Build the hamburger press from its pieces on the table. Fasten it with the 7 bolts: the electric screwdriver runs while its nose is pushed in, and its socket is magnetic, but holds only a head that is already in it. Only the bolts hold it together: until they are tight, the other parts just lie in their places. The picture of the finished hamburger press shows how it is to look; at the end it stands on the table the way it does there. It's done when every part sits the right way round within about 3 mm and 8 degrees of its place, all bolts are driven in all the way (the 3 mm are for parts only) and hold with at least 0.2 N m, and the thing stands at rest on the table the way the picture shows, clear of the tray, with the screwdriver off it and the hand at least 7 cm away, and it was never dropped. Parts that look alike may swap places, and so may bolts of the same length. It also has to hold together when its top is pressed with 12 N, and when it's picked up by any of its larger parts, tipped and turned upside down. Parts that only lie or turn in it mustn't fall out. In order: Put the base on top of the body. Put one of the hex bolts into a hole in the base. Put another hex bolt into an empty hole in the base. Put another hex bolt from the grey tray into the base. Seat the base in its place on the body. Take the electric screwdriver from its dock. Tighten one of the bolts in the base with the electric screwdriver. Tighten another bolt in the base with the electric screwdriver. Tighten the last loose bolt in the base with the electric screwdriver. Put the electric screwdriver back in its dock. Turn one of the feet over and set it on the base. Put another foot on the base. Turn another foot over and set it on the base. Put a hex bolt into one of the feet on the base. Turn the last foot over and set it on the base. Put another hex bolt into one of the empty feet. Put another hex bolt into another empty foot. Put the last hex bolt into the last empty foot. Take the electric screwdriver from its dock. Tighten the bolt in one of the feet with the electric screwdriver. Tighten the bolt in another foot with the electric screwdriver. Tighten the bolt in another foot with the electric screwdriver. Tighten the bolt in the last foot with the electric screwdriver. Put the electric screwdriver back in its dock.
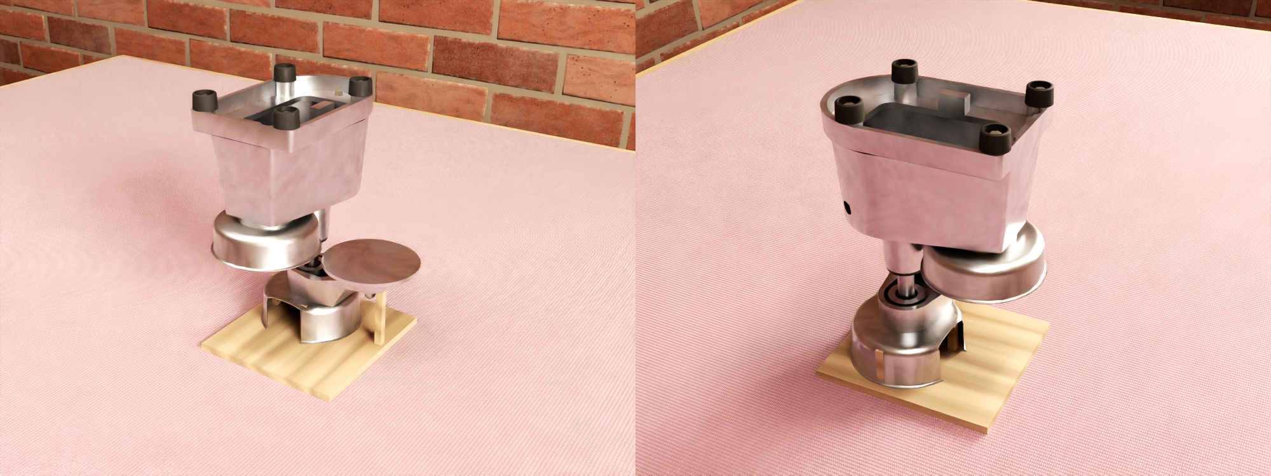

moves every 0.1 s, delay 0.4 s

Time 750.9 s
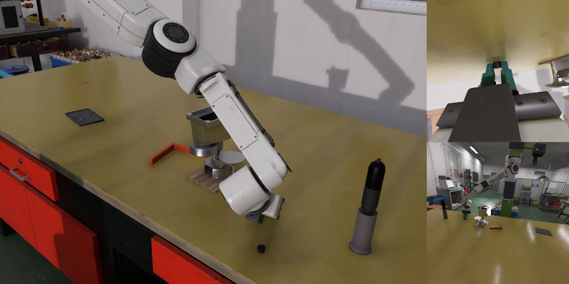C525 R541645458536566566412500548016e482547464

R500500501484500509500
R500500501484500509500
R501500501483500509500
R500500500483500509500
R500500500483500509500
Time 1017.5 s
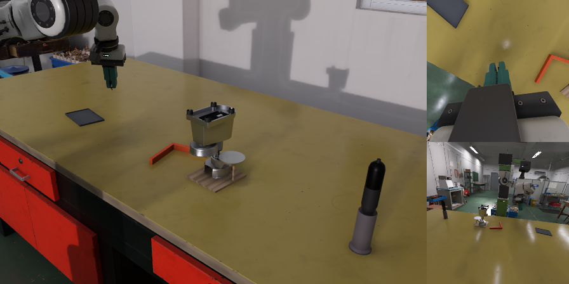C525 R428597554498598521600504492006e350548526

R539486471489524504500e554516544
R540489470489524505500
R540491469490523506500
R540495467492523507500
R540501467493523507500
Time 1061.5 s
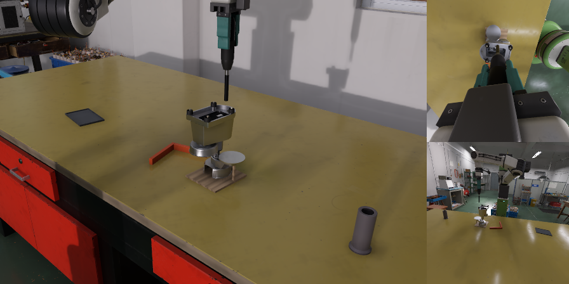C525 R510557497500600500453500412032e456508558

hold
hold
hold
hold
hold
hold
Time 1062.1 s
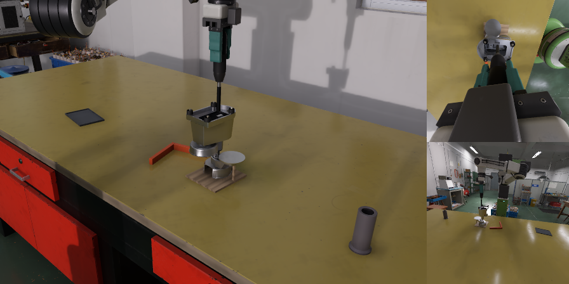C525 R508562498500600500453500412032e454512560

hold
hold
R500499500
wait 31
R501501500
R502505500
R502506500
R501504500
R500503500
R500502500
hold
hold
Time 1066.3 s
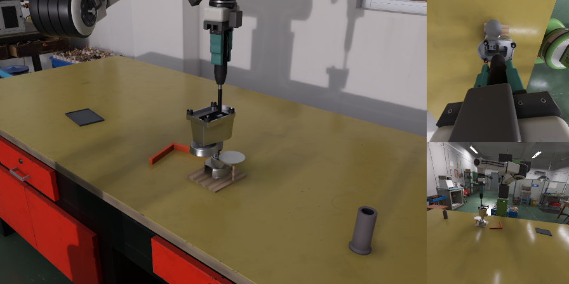C525 R509564498500600500453500412032e454514560

hold
hold
hold
hold
hold
hold
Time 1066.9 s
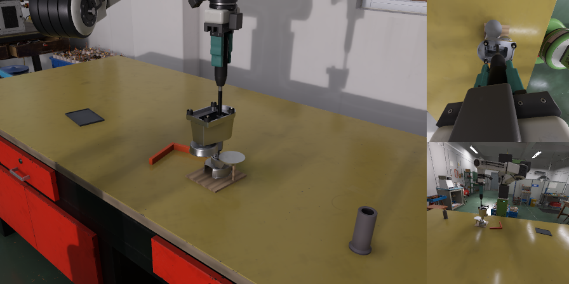C525 R509565498500600500453500412032e454514560

hold
hold
hold
hold
hold
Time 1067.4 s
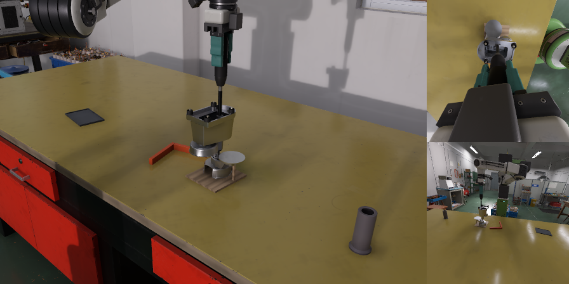C525 R509565498500600500453500412032e454514560

hold
hold
hold
hold
hold
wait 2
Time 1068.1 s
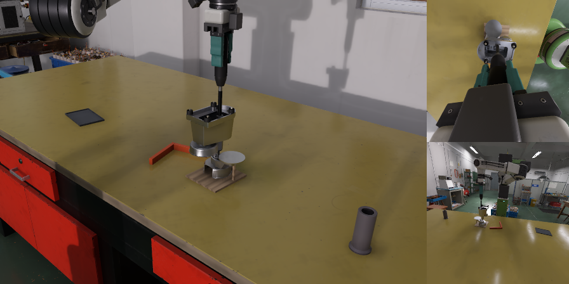C525 R509565498500600500453500412032e454514560

hold
hold
hold
hold
hold
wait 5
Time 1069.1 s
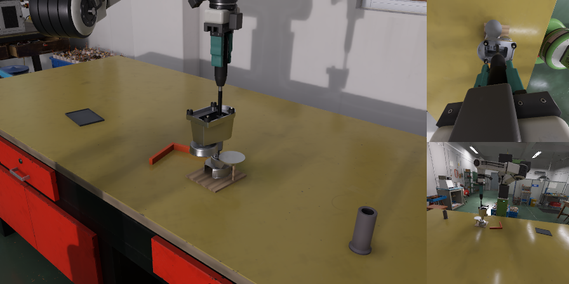C525 R509565498500600500453500412032e454514560

hold
hold
hold
hold
hold
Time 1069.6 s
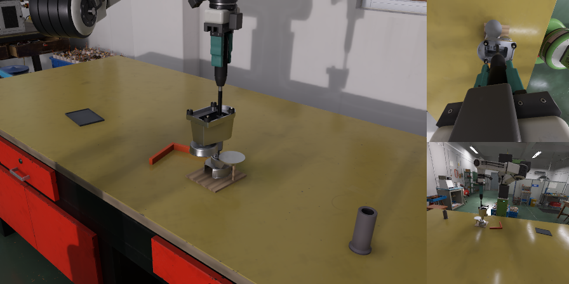C525 R509565498500600500453500412032e454514560

R500500499
hold
hold
hold
hold
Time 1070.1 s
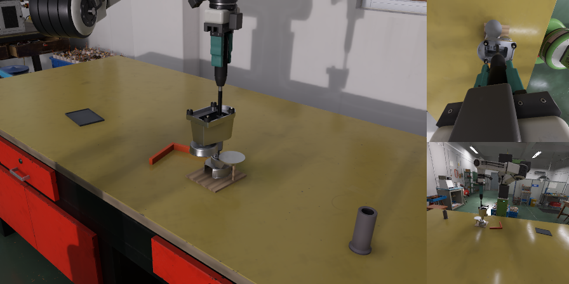C525 R509565498500600500453500412032e454514560

hold
hold
hold
hold
hold
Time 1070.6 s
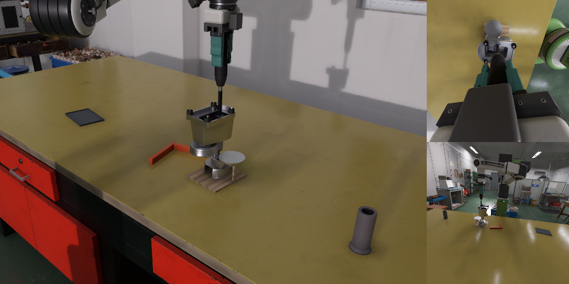C525 R509565498500600500453500412032e455514560

hold
hold
hold
hold
hold
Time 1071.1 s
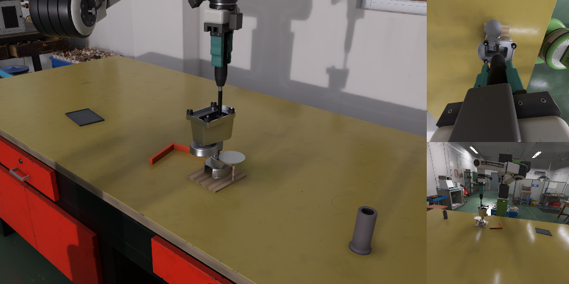C525 R509565498500600500453500412032e455514560

hold
hold
hold
hold
hold
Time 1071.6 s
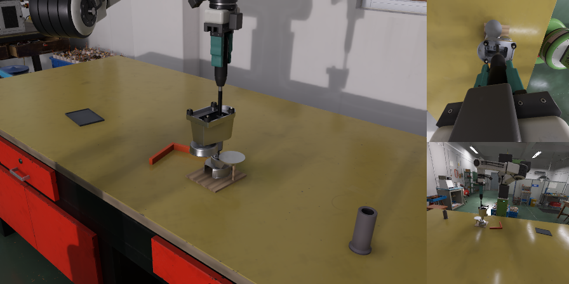C525 R509565498500600500453500412032e455514560

hold
hold
hold
hold
hold
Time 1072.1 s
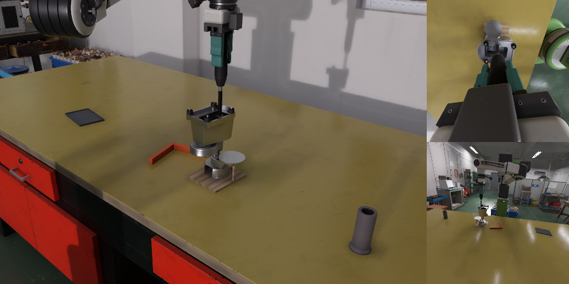C525 R509565498500600500453500412032e455514560

hold
hold
hold
hold
hold
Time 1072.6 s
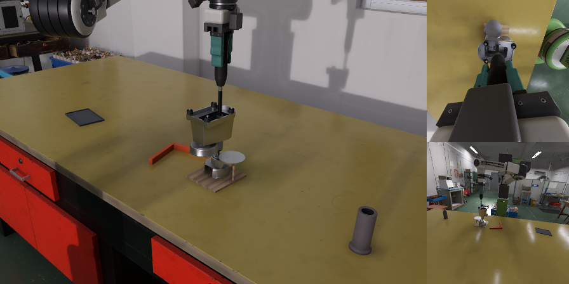C525 R509565498500600500453500412032e455514560

hold
hold
hold
hold
hold
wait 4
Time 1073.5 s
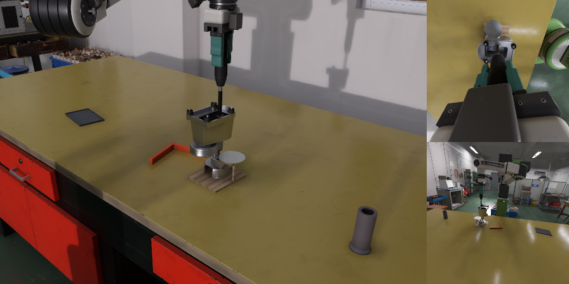C525 R509565498500600500453500412032e455514560

hold
hold
hold
hold
hold
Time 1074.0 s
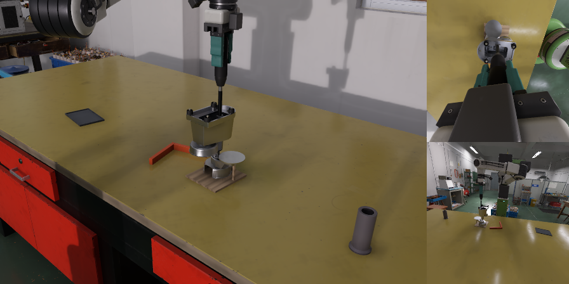C525 R509565498500600500453500412032e455514560

hold
hold
hold
hold
hold
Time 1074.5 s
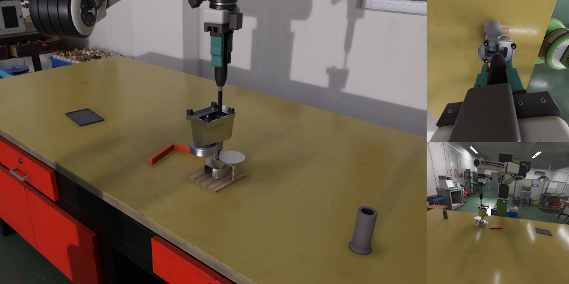C525 R509565498500600500453500412032e455514560

hold
hold
hold
hold
hold
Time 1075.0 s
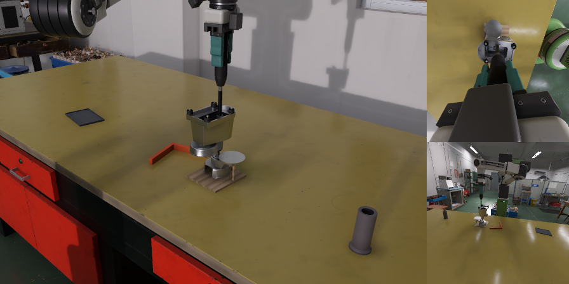C525 R509565498500600500453500412032e455514560

hold
hold
hold
hold
hold
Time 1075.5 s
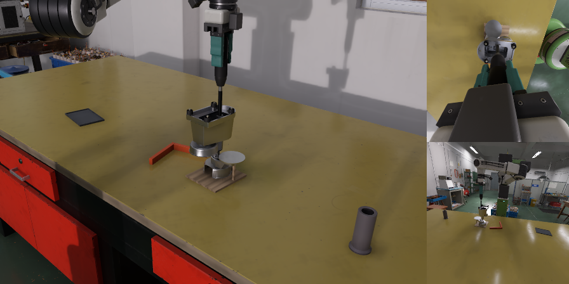C525 R509565498500600500453500412032e455514560

hold
hold
hold
hold
hold
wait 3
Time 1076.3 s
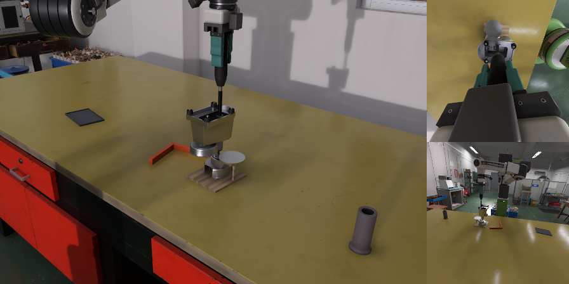C525 R509565498500600500453500412032e455514560

hold
hold
hold
hold
hold
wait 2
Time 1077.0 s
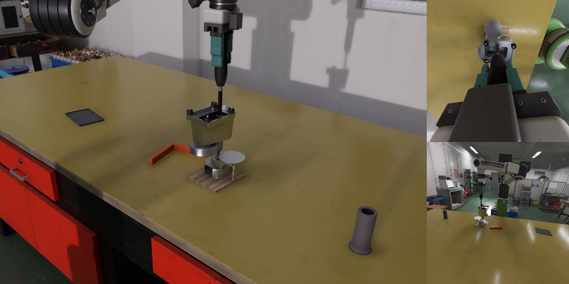C525 R509565498500600500453500412032e455514560

hold
hold
hold
hold
hold
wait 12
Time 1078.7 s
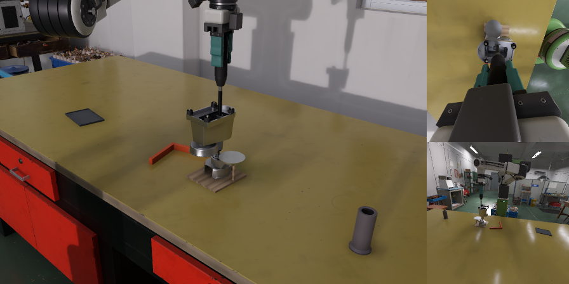C525 R509565498500600500453500412032e455514560

hold
hold
hold
hold
hold
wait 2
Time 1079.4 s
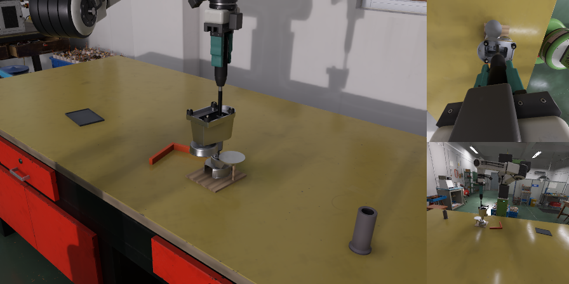C525 R509565498500600500453500412032e455514560

hold
hold
hold
hold
hold
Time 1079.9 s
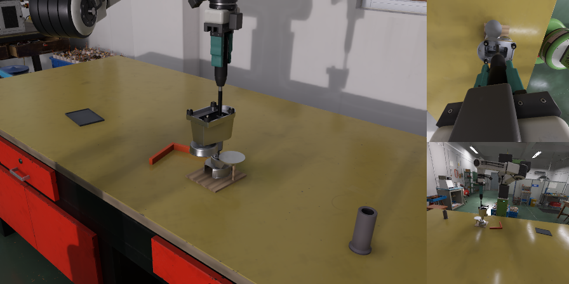C525 R509565498500600500453500412032e455514560

hold
hold
hold
hold
hold
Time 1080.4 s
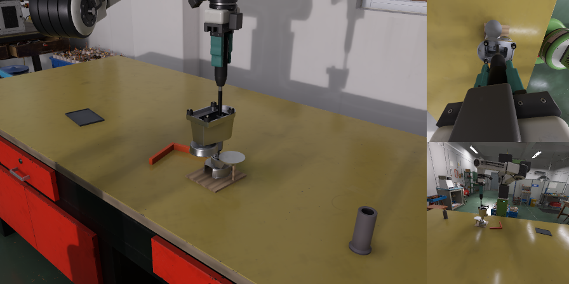C525 R509565498500600500453500412032e455514560

hold
hold
hold
hold
hold
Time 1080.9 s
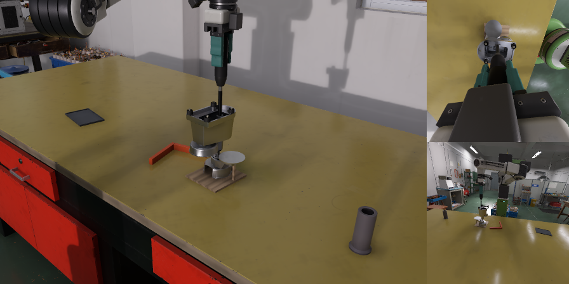C525 R509565498500600500453500412032e455514560

hold
hold
hold
hold
hold
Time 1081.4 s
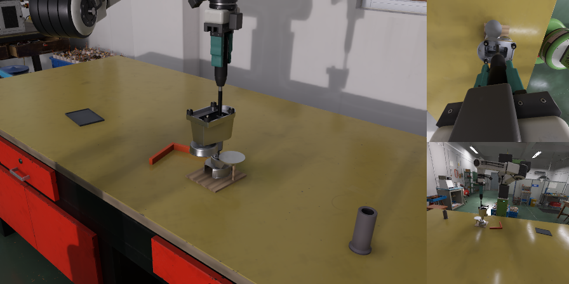C525 R509565498500600500453500412032e455514560

hold
hold
hold
hold
hold
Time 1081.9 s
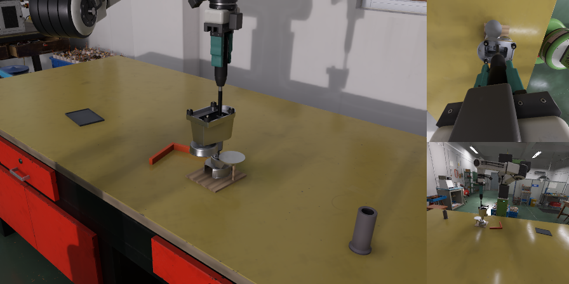C525 R509565498500600500453500412032e455514560

hold
hold
hold
hold
hold
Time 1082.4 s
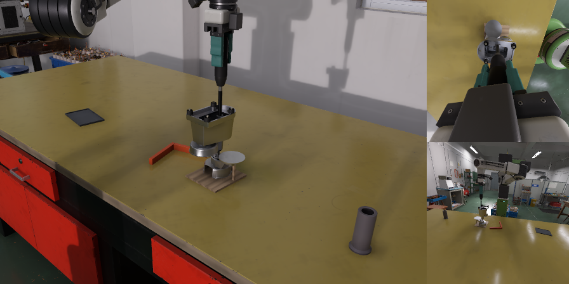C525 R509565498500600500453500412032e455514560

hold
hold
hold
hold
hold
